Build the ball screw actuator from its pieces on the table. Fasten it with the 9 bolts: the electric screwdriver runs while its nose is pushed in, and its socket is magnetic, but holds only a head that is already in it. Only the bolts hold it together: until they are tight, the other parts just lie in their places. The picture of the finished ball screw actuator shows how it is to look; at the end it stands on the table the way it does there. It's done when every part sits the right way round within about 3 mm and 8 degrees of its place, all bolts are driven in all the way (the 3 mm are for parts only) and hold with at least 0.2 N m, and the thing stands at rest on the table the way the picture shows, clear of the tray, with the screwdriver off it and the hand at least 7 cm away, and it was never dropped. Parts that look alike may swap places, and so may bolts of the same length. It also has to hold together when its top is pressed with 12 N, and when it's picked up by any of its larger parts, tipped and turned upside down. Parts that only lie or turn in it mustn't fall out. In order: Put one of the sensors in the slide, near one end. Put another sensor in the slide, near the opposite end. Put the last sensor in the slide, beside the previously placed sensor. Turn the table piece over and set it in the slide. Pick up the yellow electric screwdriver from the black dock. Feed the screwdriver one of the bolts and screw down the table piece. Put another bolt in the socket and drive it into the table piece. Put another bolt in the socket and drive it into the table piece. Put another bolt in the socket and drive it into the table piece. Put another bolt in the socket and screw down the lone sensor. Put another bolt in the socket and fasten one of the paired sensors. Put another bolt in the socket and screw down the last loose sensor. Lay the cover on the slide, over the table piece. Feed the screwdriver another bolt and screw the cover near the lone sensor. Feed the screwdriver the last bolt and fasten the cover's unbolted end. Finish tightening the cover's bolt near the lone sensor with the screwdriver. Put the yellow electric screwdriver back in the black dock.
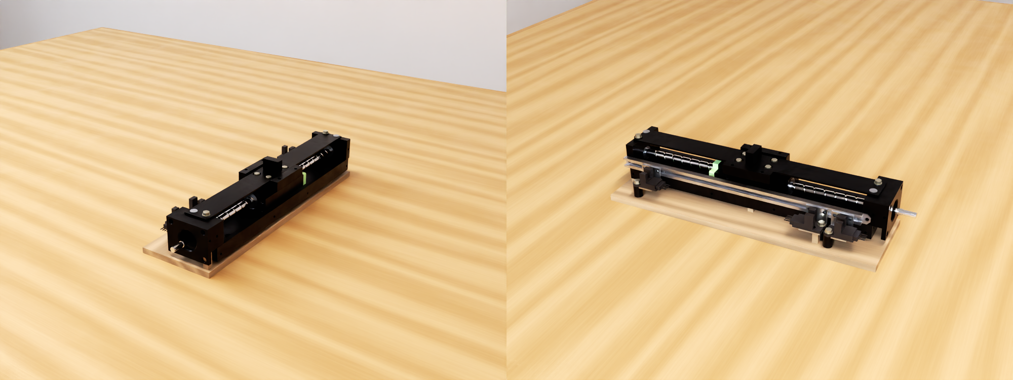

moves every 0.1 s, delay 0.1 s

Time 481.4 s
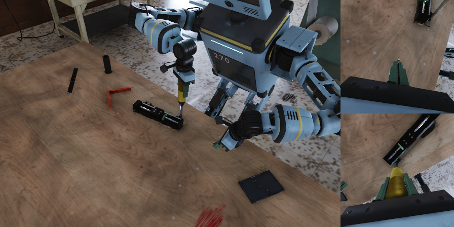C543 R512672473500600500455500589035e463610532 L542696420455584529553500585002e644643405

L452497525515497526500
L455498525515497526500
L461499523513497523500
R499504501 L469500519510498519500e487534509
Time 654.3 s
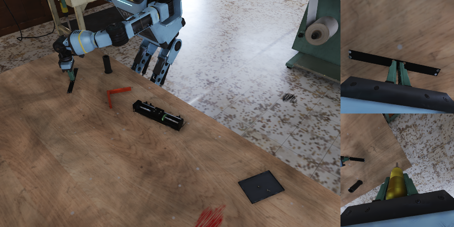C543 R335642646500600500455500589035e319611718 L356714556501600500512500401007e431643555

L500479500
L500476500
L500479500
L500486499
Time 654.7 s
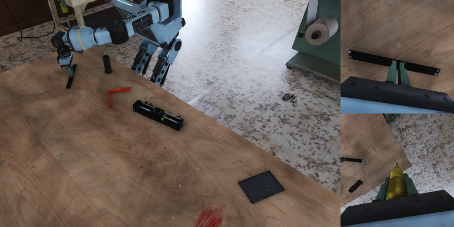C543 R335642646500600500455500589035e319611718 L356705556500600500512500401007e432639554

L500493499
hold
hold
hold
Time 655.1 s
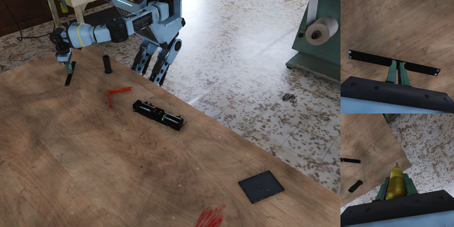C543 R335642646500600500455500589035e319611718 L356701556501600500512500401007e432637553

hold
B500502500
B500507500
B500515500
B500522500
B500525500
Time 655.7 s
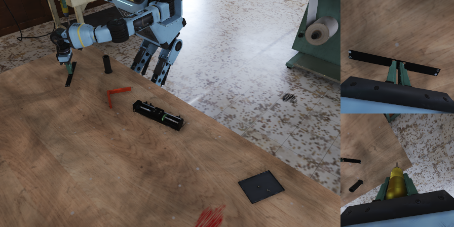C543 R337643645500600500455501589035e321611716 L358702554501600500512500401007e434637551

B500522501
B500514501
B500505500
hold
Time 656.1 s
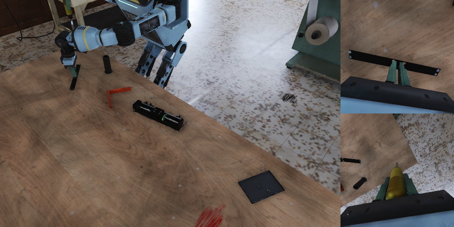C543 R345642637500600500455500589035e328611709 L365702547500600500512500401007e441637545

L499500502
hold
hold
hold
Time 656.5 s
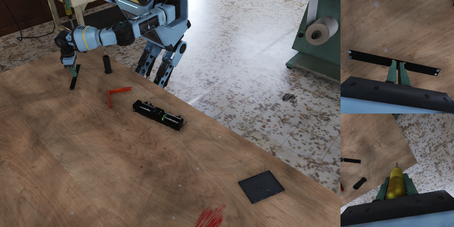C543 R344642638500600500455500589035e328611710 L365702547501600500512500401007e441637545

hold
hold
hold
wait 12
L501497500
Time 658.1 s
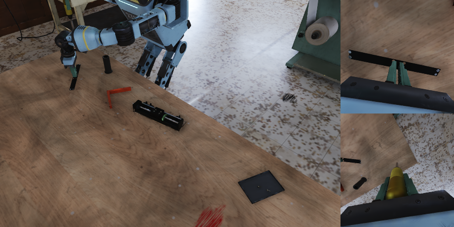C543 R344642638500600500455500589035e328611709 L365702547501600500512500401007e441637545

L502488500
L506480497500503500500
L519479489500510500500
L531483481500517500500
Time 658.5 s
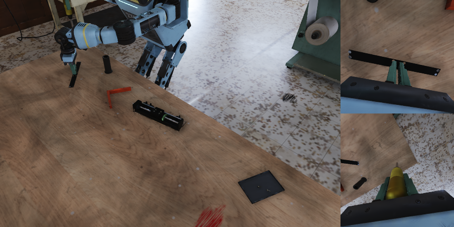C543 R344642638500600500455500589035e328611710 L367696546500600500508500400007e443635543

L539490475500521500500
L542497474501523499500e541495474
L544499475501524499500
L544499475500524500500
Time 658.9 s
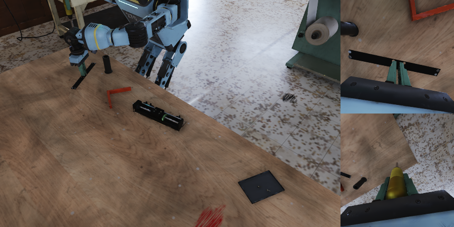C543 R344643638500600500455500589035e328611709 L384692536500600500476500403007e459632532

L546499474500523500500
L546499473500523499500e544496486
L544499472500524499500
L542500472500524499500
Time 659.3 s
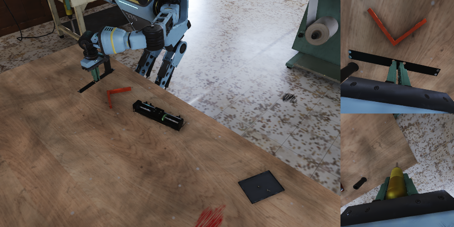C543 R344642638500600500455500589035e328611709 L404692524500600500443500418007e479631524

L542501472500524500500
L543501473500524500500e541498497
L543500475500524500500
L544498476500524500500
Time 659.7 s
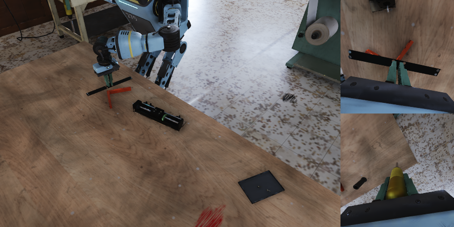C543 R344642638500600500455500589035e328611709 L423692512501600500417501444007e497631521

L545499476500524500500
L546499474500524499500
L546500473500524499500e535497507
L545500473500524500500
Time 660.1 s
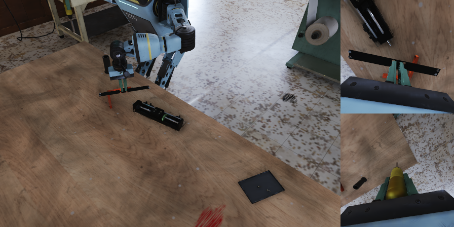C543 R344642638500600500455500589035e328611709 L443691501501600500402501478007e515631523

L544500473500524500500
L543500473500524500500
L542500473499524500500
L543501472499524500500
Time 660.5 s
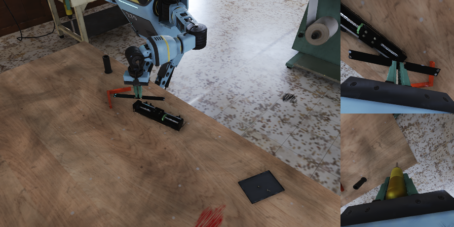C543 R344642638500600500455500589035e328611710 L463691489501600501401500515007e528631526

L544500472500524500500
L541502475500522500500
L529509482500516500500e509499504
L517515489499510500500
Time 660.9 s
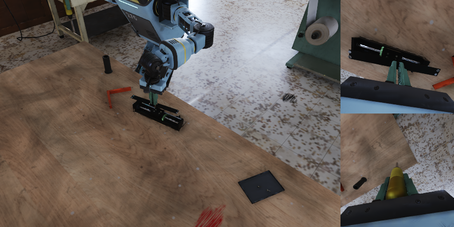C543 R344642638500600500455500589035e328611710 L481693478500600501412500547007e536631530

L508516495
L502514498
L500508500
hold
